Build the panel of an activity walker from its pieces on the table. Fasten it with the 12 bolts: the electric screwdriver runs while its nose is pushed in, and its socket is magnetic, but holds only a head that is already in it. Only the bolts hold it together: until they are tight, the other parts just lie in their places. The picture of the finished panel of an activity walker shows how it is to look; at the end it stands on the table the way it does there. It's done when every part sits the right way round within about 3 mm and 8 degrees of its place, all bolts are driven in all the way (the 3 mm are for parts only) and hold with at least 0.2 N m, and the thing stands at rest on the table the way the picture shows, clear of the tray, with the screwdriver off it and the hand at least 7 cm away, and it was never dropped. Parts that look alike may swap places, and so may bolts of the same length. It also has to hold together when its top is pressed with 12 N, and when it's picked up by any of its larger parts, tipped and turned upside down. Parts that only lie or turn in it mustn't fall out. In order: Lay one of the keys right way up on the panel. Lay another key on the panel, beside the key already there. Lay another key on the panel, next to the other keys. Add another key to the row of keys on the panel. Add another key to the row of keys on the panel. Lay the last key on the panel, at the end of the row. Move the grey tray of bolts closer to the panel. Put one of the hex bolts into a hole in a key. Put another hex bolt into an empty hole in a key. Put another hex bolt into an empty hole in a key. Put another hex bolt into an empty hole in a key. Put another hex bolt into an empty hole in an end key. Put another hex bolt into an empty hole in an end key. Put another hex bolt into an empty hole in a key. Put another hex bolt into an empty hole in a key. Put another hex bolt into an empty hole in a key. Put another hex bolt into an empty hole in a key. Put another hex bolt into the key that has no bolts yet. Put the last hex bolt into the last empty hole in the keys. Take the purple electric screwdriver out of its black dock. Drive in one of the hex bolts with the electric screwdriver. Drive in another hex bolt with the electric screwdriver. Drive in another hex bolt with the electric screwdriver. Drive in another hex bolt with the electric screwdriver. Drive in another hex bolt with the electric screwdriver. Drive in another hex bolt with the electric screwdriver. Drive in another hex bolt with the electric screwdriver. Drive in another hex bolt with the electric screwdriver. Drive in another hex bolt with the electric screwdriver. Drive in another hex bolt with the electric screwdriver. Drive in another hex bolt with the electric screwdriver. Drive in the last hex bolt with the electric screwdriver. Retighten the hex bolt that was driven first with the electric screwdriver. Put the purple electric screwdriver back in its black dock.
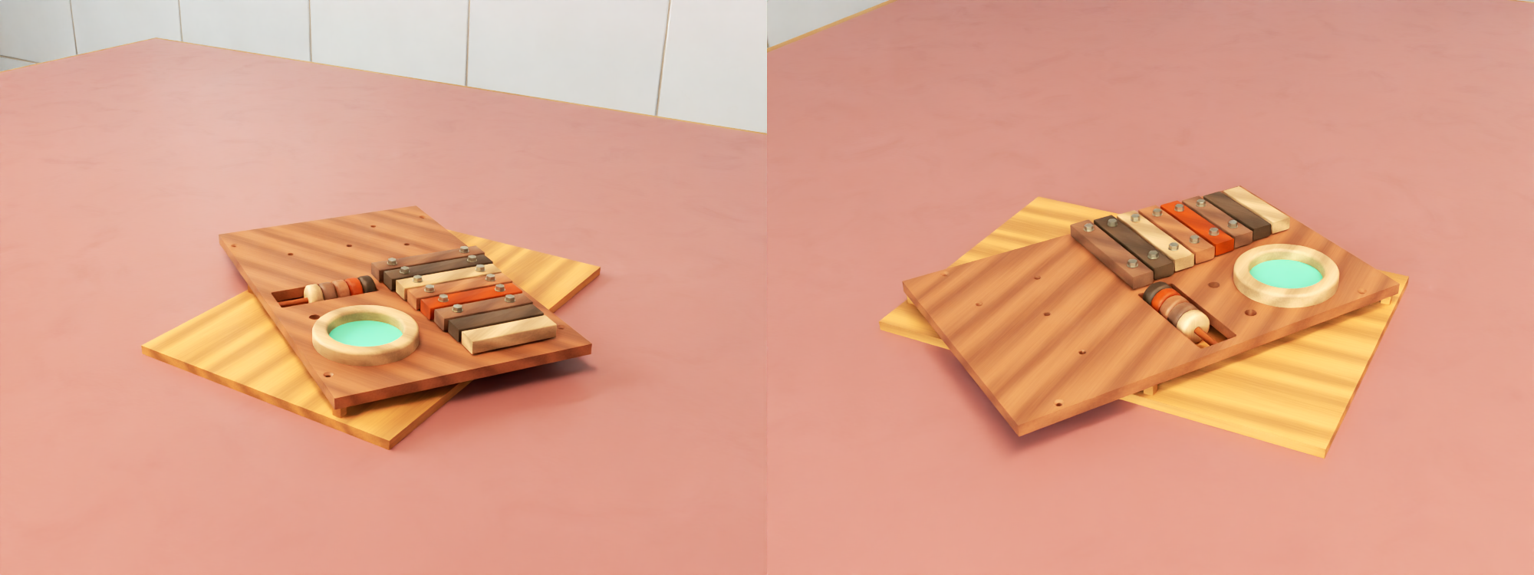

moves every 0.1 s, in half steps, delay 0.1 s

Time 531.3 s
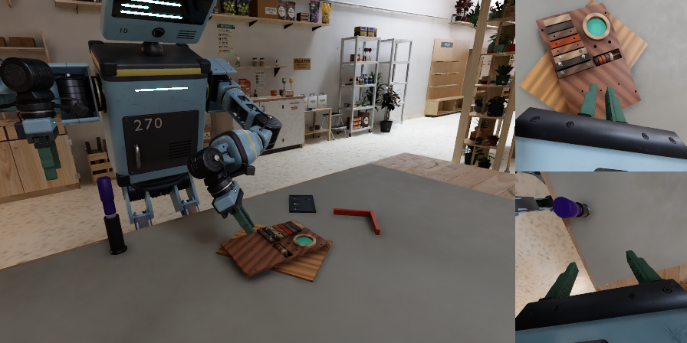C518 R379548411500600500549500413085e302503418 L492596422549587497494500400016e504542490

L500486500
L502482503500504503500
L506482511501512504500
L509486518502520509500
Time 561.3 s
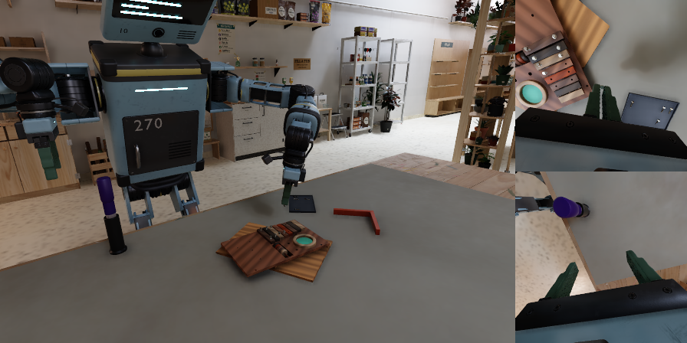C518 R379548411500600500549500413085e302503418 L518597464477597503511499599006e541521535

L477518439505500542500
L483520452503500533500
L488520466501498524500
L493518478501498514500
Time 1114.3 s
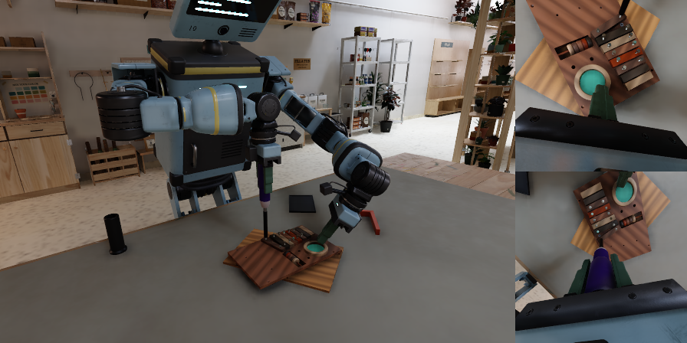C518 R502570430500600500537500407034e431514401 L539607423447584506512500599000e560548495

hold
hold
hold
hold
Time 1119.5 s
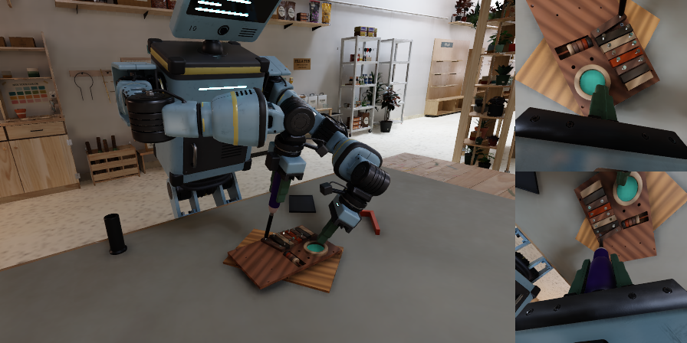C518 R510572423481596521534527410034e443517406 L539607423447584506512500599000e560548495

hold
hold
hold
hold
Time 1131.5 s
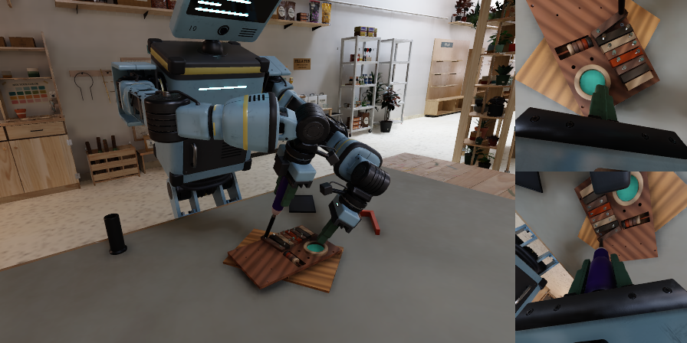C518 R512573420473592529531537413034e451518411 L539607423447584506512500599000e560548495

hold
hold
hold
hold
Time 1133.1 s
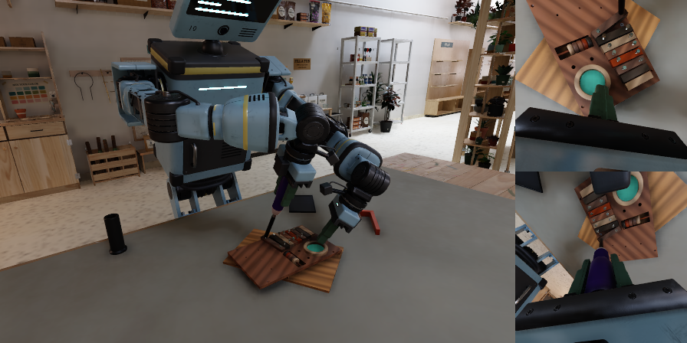C518 R512573420473592529531537413034e451518411 L539607423447584506512500599000e560548495

hold
hold
hold
hold
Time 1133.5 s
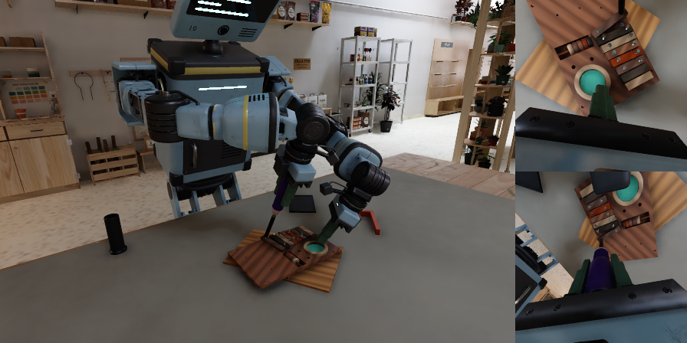C518 R512573420473592529531537413034e451518411 L539607423447584506512500599000e560548495

hold
hold
hold
hold
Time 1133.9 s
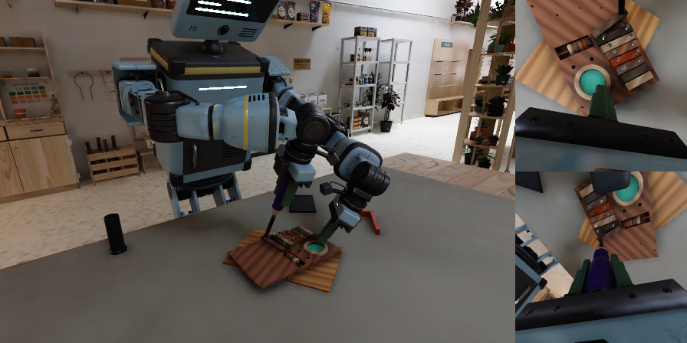C518 R512573420473592529531537413034e451518411 L539607423447584506512500599000e560548495

hold
hold
hold
hold
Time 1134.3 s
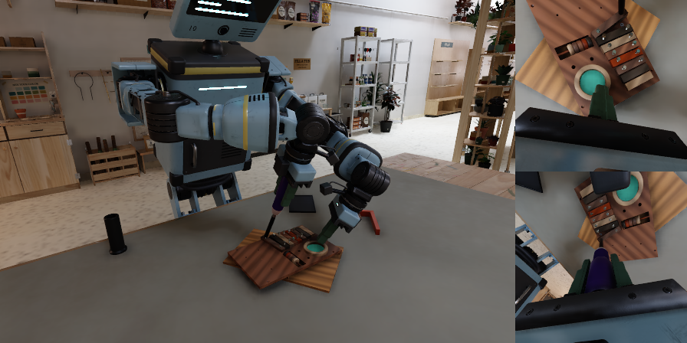C518 R512573420473592529531537413034e451518411 L539607423447584506512500599000e560548495

hold
hold
hold
hold
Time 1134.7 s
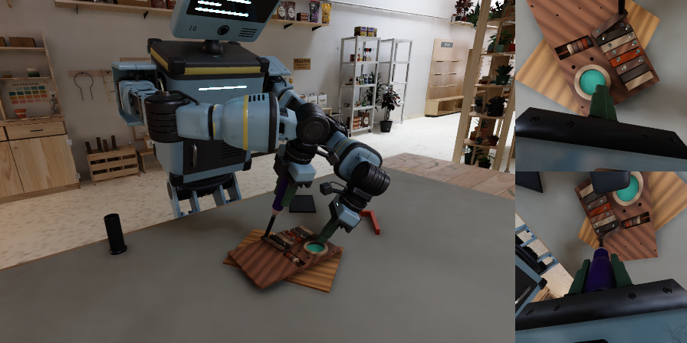C518 R512573420473592529531537413034e451518411 L539607423447584506512500599000e560548495

hold
hold
hold
hold
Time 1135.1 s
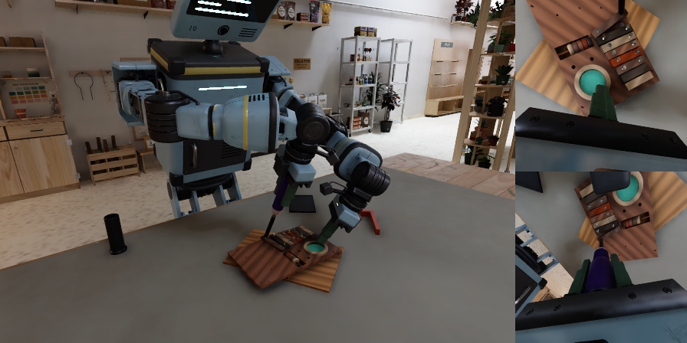C518 R512573420473592529531537413034e451518411 L539607423447584506512500599000e560548495

hold
hold
hold
hold
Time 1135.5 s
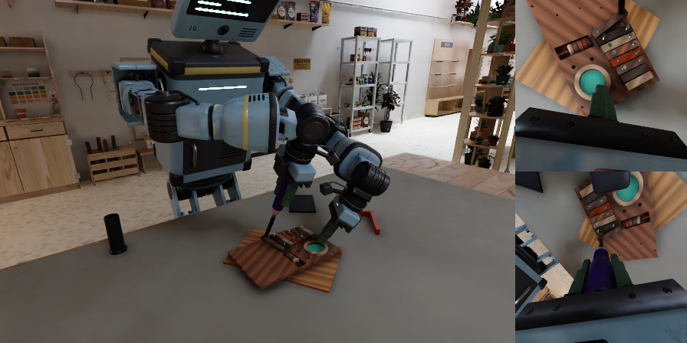C518 R512573420473592529531537413034e451518411 L539607423447584506512500599000e560548495

hold
hold
hold
hold
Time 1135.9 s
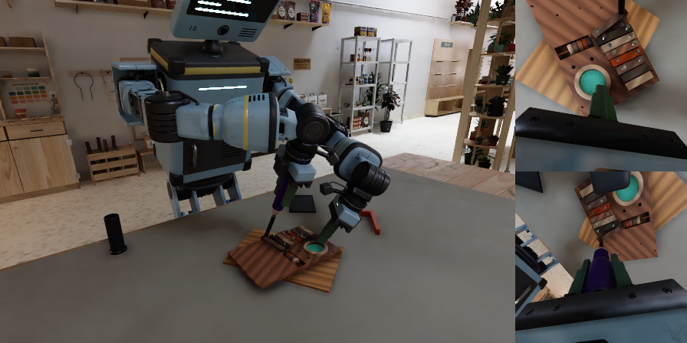C518 R512573420473592529531537413034e451518411 L539607423447584506512500599000e560548495

hold
hold
hold
hold
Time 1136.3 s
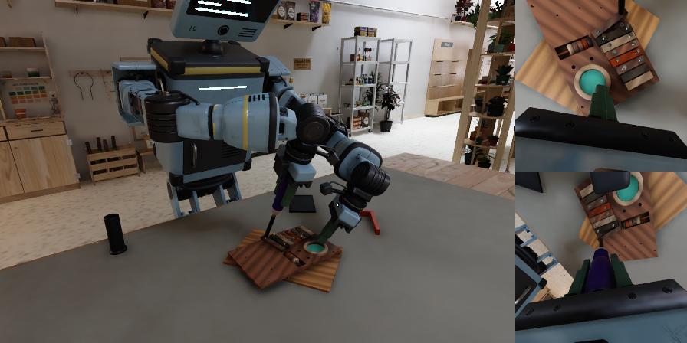C518 R512573420473592529531537413034e451518411 L539607423447584506512500599000e560548495

hold
hold
hold
hold
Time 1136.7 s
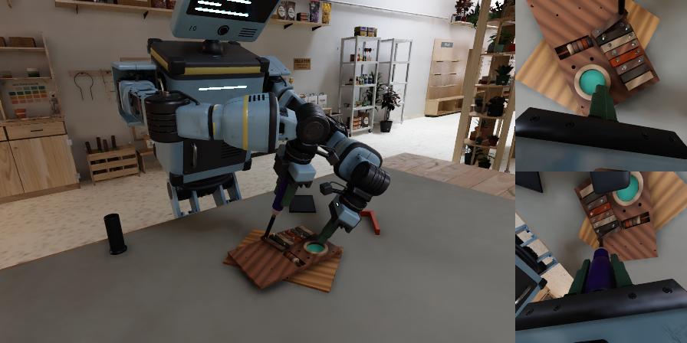C518 R512573420473592529531537413034e451518411 L539607423447584506512500599000e560548495

hold
R502500499502500499500
hold
R500500497502500499500
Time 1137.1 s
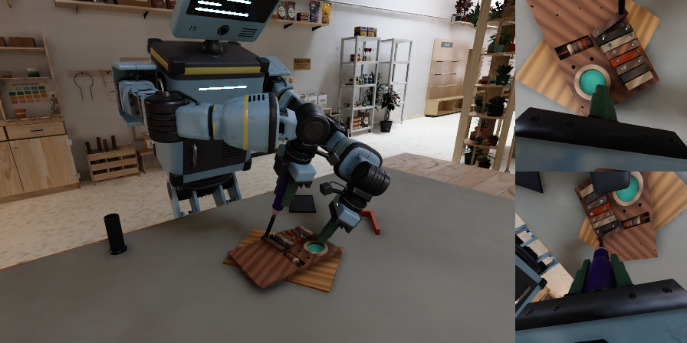C518 R512573420473592530532537413034e450518410 L539607423447584506512500599000e560548495

R500500497503500498500
R502500499503502498500
R502500499
R502500499502500499500
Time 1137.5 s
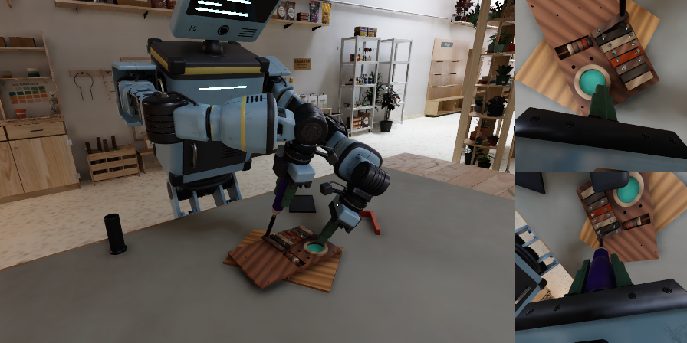C518 R512573420475592531531538413034e449518410 L539607423447584506512500599000e560548495

R500500497503500498500
hold
R502500499502500496500
R502498499
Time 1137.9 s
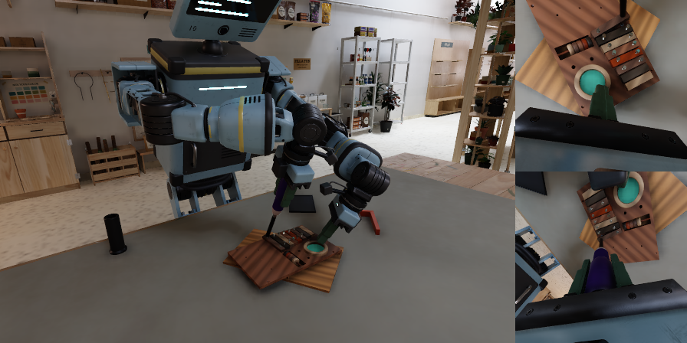C518 R512573419476592533532539414034e449518410 L539607423447584506512500599000e560548495

R500498497502502499500
R500500497502502499500
hold
R500500497502500499500
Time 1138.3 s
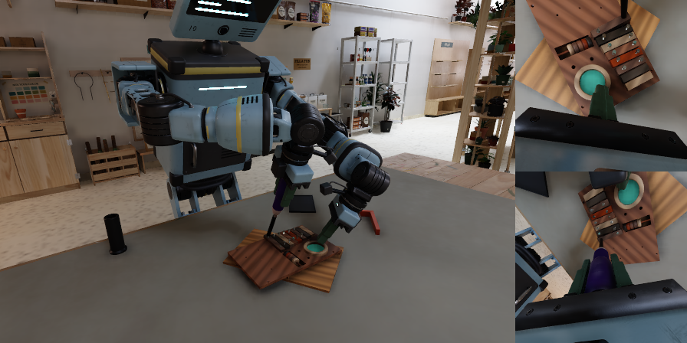C518 R512573420479592534532539414034e447519409 L539607423447584506512500599000e560548495

hold
hold
hold
hold
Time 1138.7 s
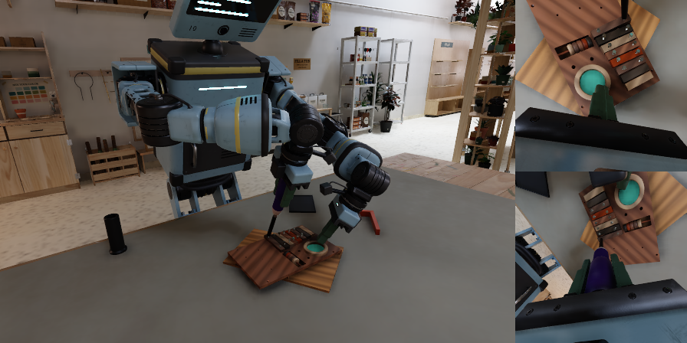C518 R512573419479592534532540414034e447519409 L539607423447584506512500599000e560548495

hold
hold
hold
hold
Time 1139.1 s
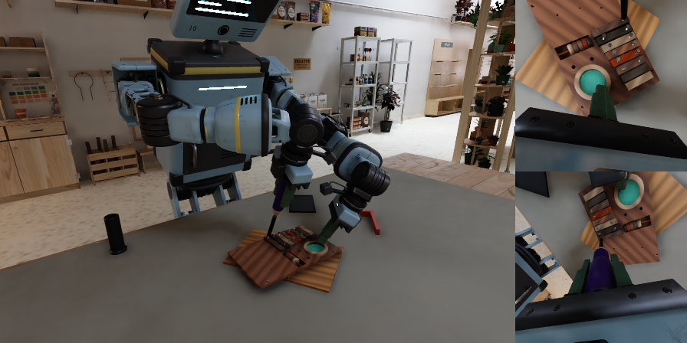C518 R512573419479592534532540414034e447519409 L539607423447584506512500599000e560548495

hold
hold
hold
hold
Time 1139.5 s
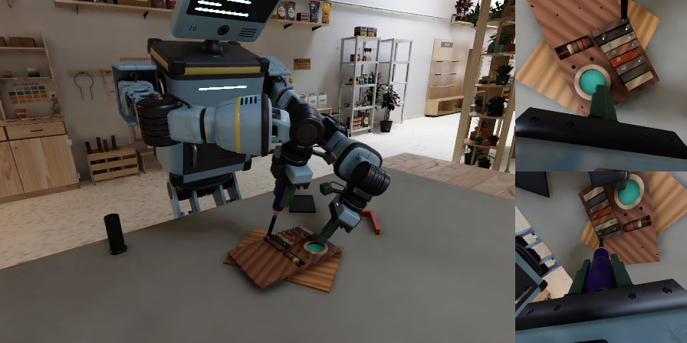C518 R512573419479592534532540414034e447519409 L539607423447584506512500599000e560548495

hold
hold
hold
hold
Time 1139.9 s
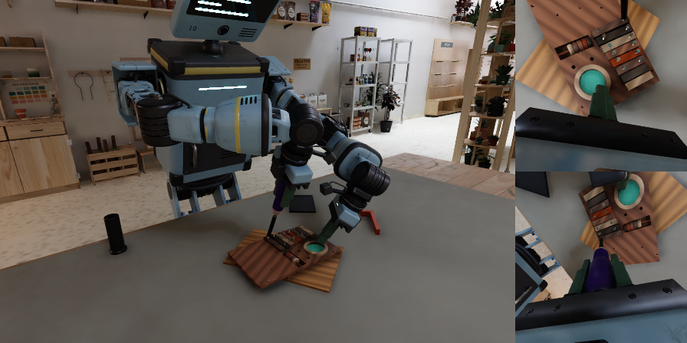C518 R512573419479592534532540414034e447519409 L539607423447584506512500599000e560548495

hold
hold
hold
hold
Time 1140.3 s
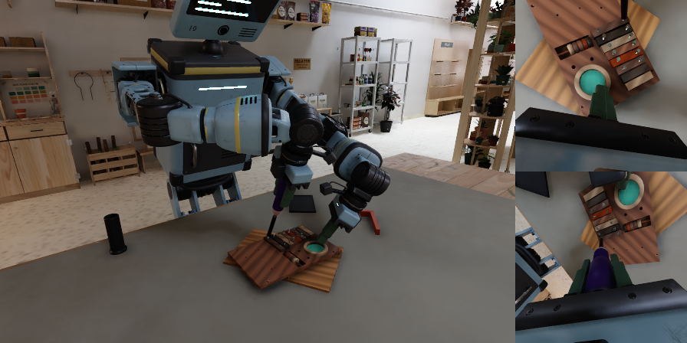C518 R512573419479592534532540414034e447519409 L539607423447584506512500599000e560548495

hold
hold
hold
hold
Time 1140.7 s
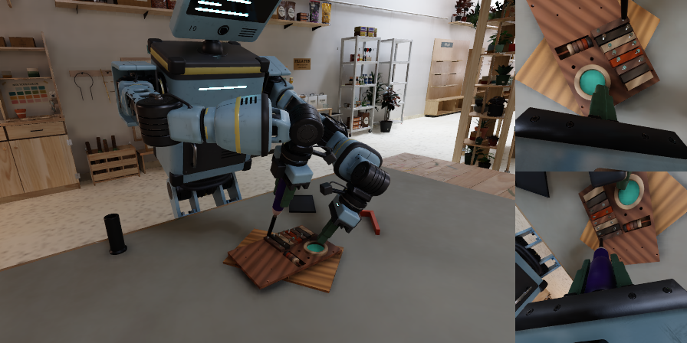C518 R512573419479592534532540414034e447519409 L539607423447584506512500599000e560548495

hold
hold
hold
hold
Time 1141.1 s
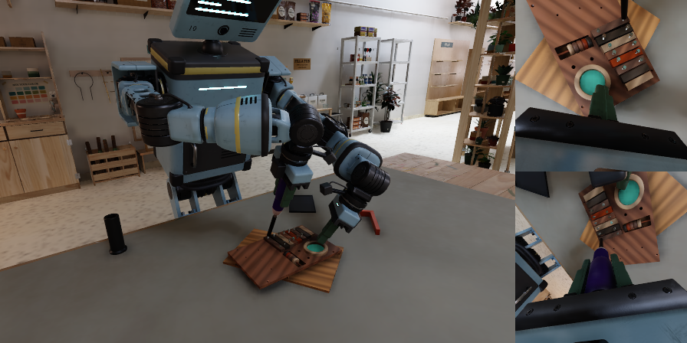C518 R512573419479592534532540414034e447519409 L539607423447584506512500599000e560548495

hold
hold
hold
hold
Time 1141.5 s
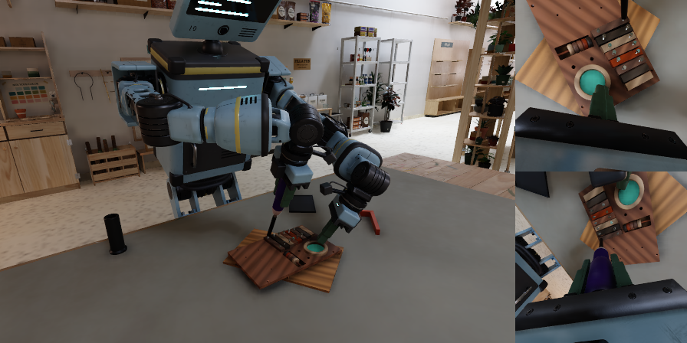C518 R512573419479592534532540414034e447519409 L539607423447584506512500599000e560548495

hold
hold
hold
hold
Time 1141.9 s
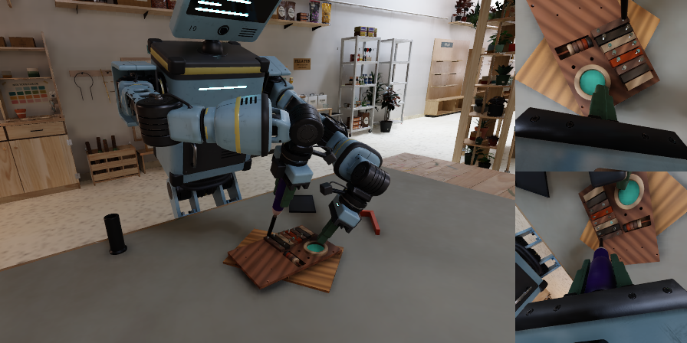C518 R512573419479592534532540414034e447519409 L539607423447584506512500599000e560548495

hold
hold
hold
hold
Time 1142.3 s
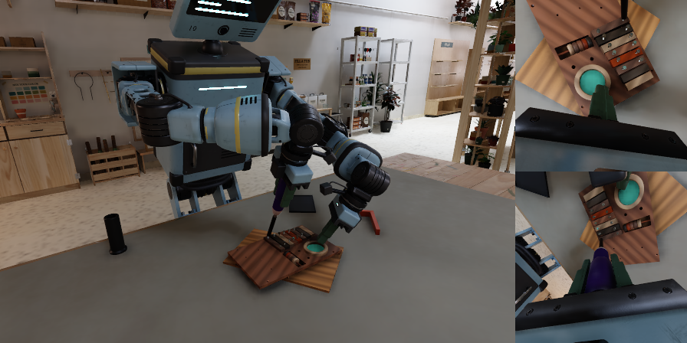C518 R512573419479592534532540414034e447519409 L539607423447584506512500599000e560548495

hold
hold
hold
hold
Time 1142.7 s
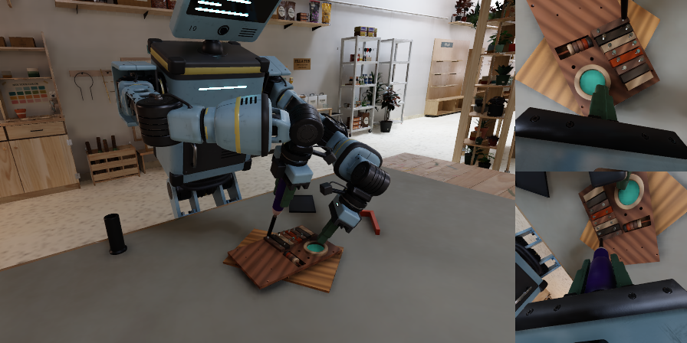C518 R512573419479592534532540414034e447519409 L539607423447584506512500599000e560548495

hold
hold
hold
hold
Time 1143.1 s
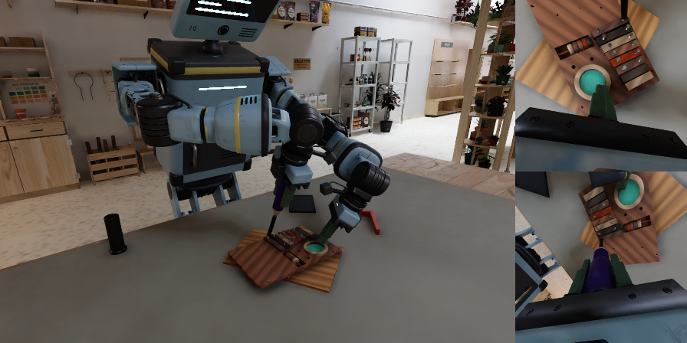C518 R512573419479592534532540414034e447519409 L539607423447584506512500599000e560548495

hold
hold
hold
hold
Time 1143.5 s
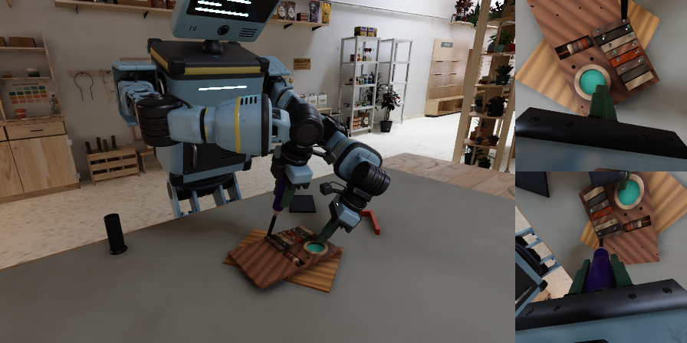C518 R512573419479592534532540414034e447519409 L539607423447584506512500599000e560548495

hold
hold
hold
hold
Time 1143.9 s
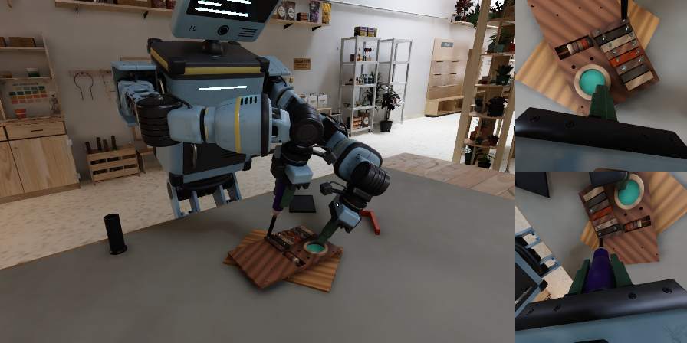C518 R512573419479592534532540414034e447519409 L539607423447584506512500599000e560548495

hold
hold
hold
hold
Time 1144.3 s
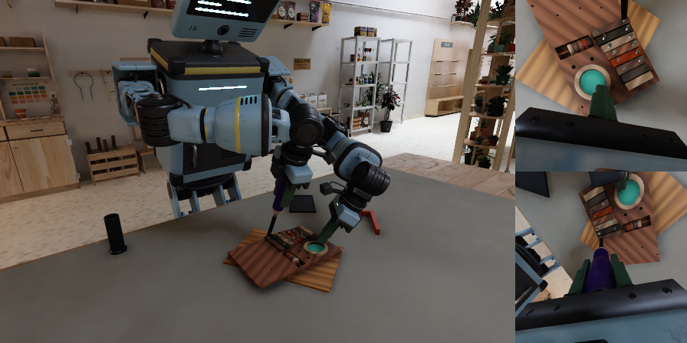C518 R512573419479592534532540414034e447519409 L539607423447584506512500599000e560548495

hold
hold
hold
hold
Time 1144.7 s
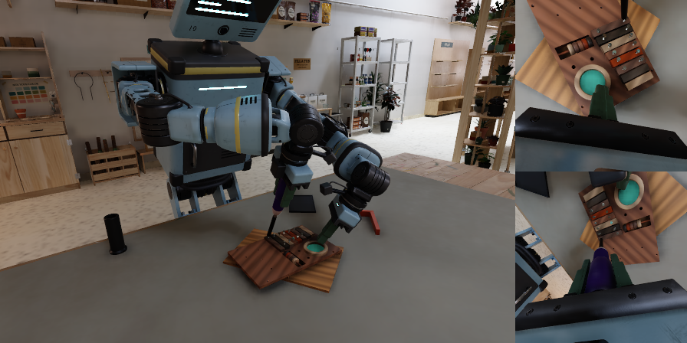C518 R512573419479592534532540414034e447519409 L539607423447584506512500599000e560548495

hold
hold
hold
hold
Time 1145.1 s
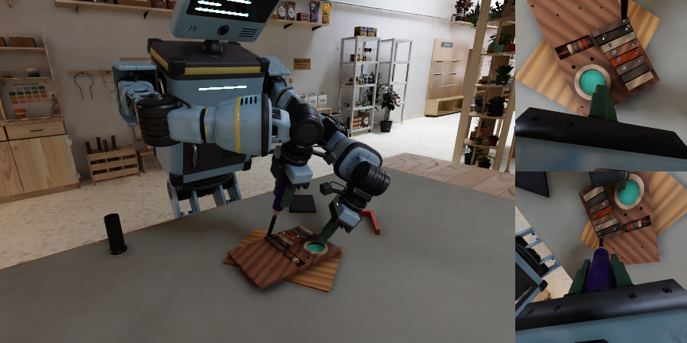C518 R512573419479592534532540414034e447519409 L539607423447584506512500599000e560548495

hold
hold
hold
hold
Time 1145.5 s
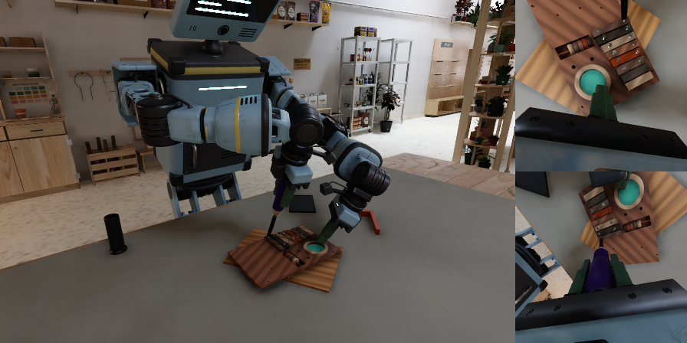C518 R512573419479592534532540414034e447519409 L539607423447584506512500599000e560548495

hold
hold
hold
hold
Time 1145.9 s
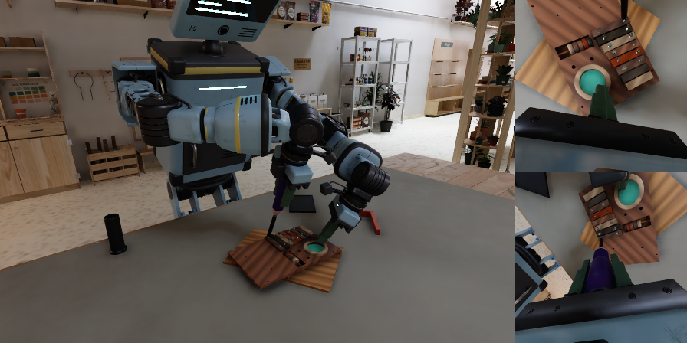C518 R512573419479592534532540414034e447519409 L539607423447584506512500599000e560548495

hold
hold
hold
hold
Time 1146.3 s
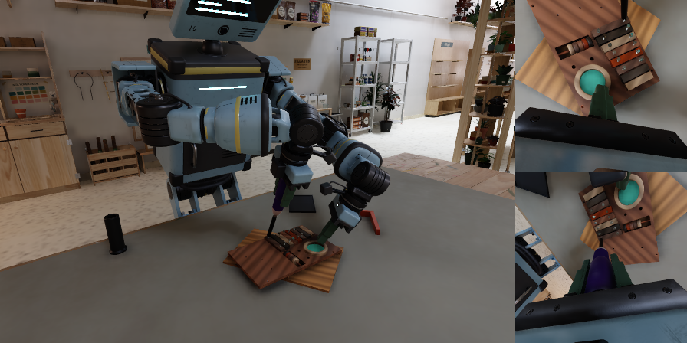C518 R512573419479592534532540414034e447519409 L539607423447584506512500599000e560548495

hold
hold
hold
hold
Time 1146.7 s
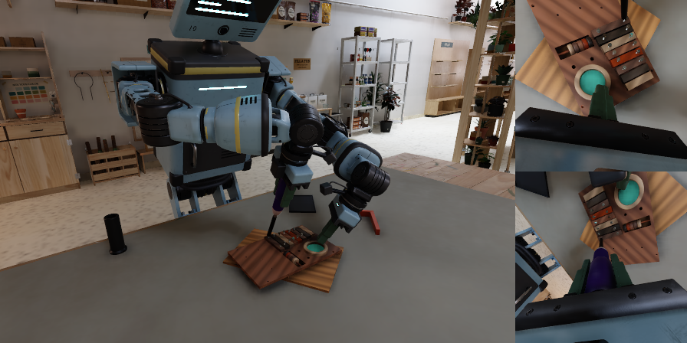C518 R512573419479592534532540414034e447519409 L539607423447584506512500599000e560548495

hold
hold
hold
hold
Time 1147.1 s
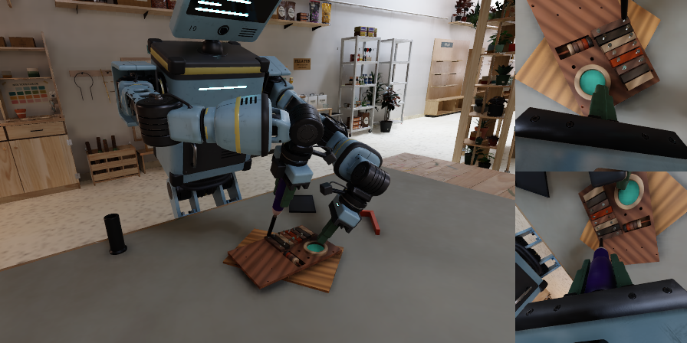C518 R512573419479592534532540414034e447519409 L539607423447584506512500599000e560548495

R500498500499500498500
R500498503498500497500
R499496506495500497500
R498496507495500497500
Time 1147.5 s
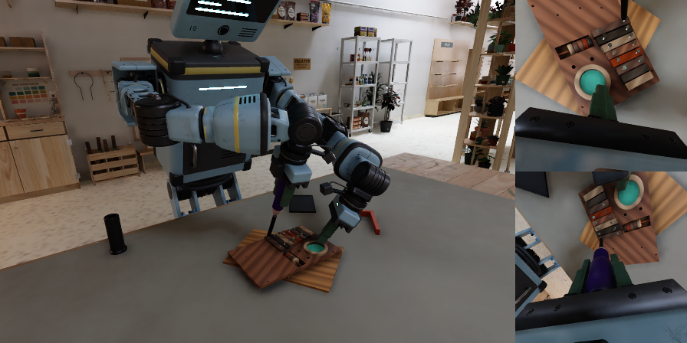C518 R512573420480592533533538414034e446519408 L539607423447584506512500599000e560548495

R495496507495500497500
R495498507495500497500
R498496507495500497500
R497496505495500497500
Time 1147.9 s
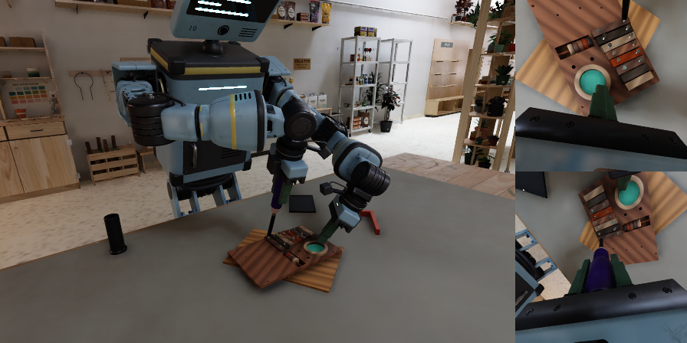C518 R511572422483594529534533412034e443518406 L539607423447584506512500599000e560548495

R497496505495500497500
R498498507495500497500
R498498507495500497500
R497498505495500497500
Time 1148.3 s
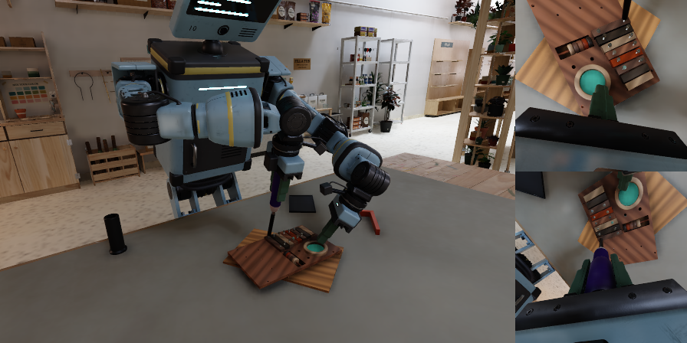C518 R510571424486596524535527410034e440517405 L539607423447584506512500599000e560548495

R497498505495500497500
R496498508493500498500
R496498508492500496500
R497498505493500495500
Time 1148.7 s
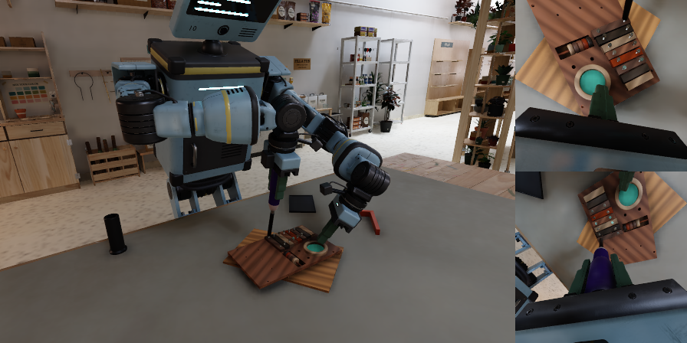C518 R509571425489598519536522409034e438516404 L539607423447584506512500599000e560548495

R503500495504500502500
hold
hold
hold
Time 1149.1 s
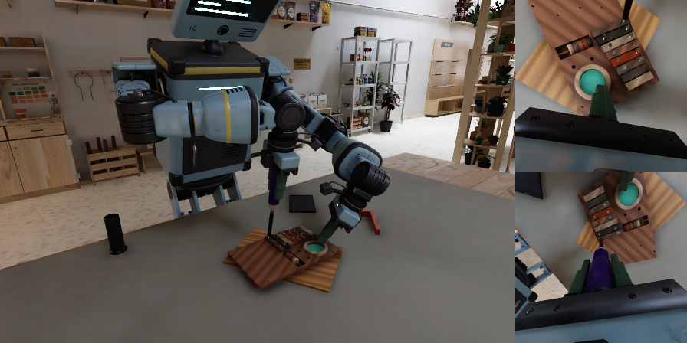C518 R509571425488597520536523409034e439517404 L539607423447584506512500599000e560548496

hold
hold
hold
hold
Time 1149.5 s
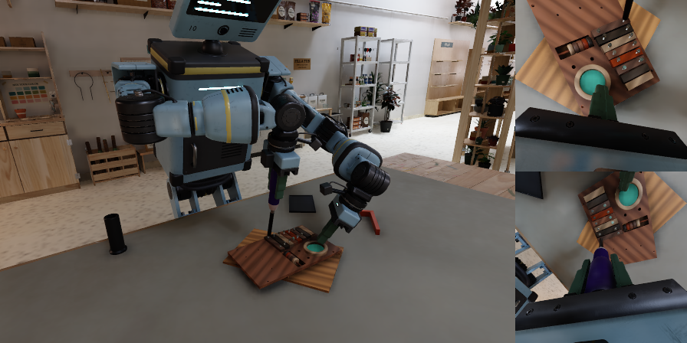C518 R509571425488597520536523409034e439517404 L539607423447584506512500599000e560548495

hold
hold
hold
hold
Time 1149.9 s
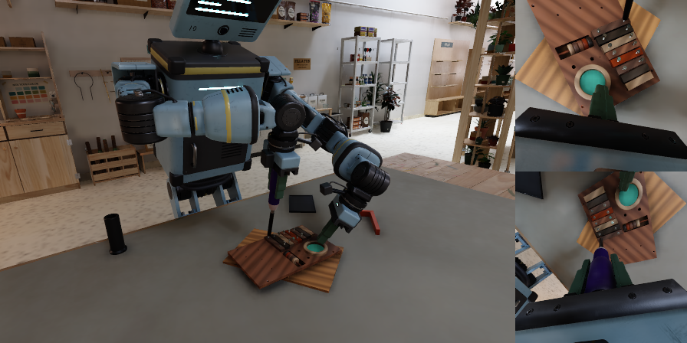C518 R509571425488597520536523409034e439517404 L539607423447584506512500599000e560548495

hold
hold
hold
hold
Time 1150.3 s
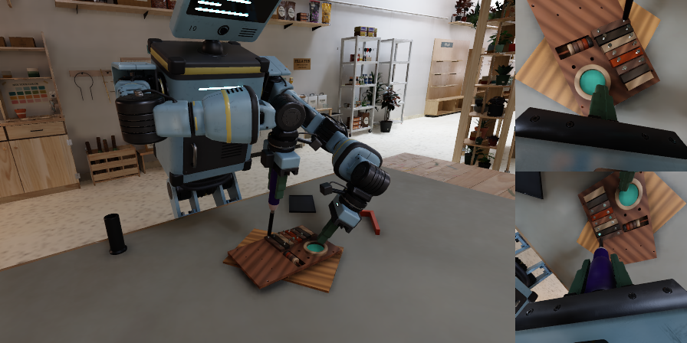C518 R509571425488597520536523409034e439517404 L539607423447584506512500599000e560548495

hold
hold
hold
hold
